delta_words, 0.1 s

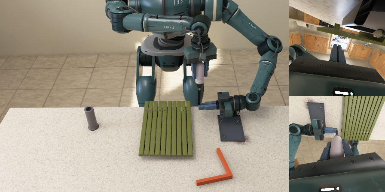R 151 750 1015, 1 100 0, -98 1 -19, 34. L 161 920 1015, -99 11 8, -8 0 -100, 2. Base. Camera 988, -5 64 77, 100 9 0

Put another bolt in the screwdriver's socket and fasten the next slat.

R up 1 ccw 7 close 33 L right 0 tipaway 0 close 1
